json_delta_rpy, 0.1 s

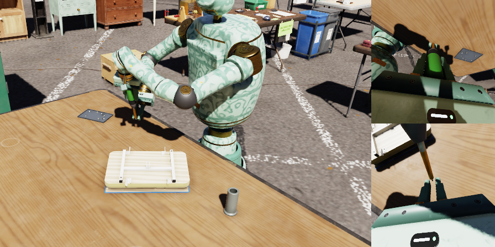R 431 -63 81, 48 56 -67, 77 -64 2, 14. L 472 -13 210, -24 -29 -93, 74 -67 1, 33. Base. Camera 963 1350 849, -43 -77 -47, -89 46 6

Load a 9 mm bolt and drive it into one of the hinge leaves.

{"right": {"position": {"x": -2.4, "y": -3.3, "z": 3.7}}, "left": {"position": {"x": 1.4, "y": 3.3, "z": 3.2}, "grip": 0.21}}
